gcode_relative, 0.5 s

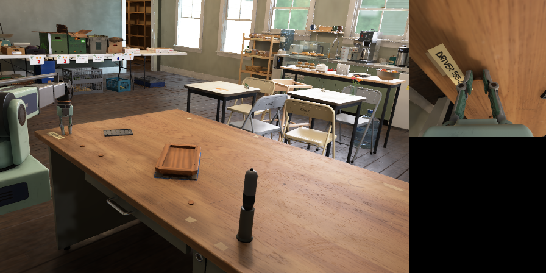R 553 723 18, -2 -7 -100, 96 -29 0, 22. Base. Camera -144 -962 578, 68 67 -31, 71 -70 6

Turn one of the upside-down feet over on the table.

G91 G1 X0.3 Y1.2 Z-0.4 A1.6 B-0.4 C0.0 S18.8
